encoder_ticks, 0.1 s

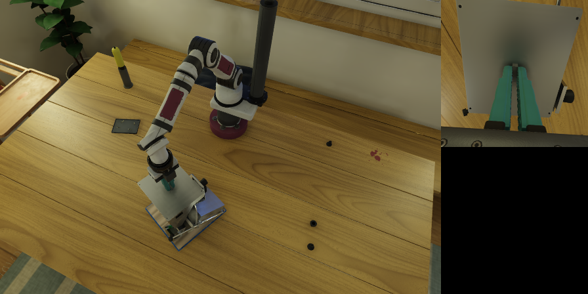R joints 2 32 82 -22 78 -90, 451 -13 201, -1 0 -100, -91 41 1, 6. Camera 768 315 1054, -51 -23 -83, -41 91 -1
2067,2409,2982,1796,2936,1027,6

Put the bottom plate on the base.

2067,2409,2982,1796,2936,1027,21
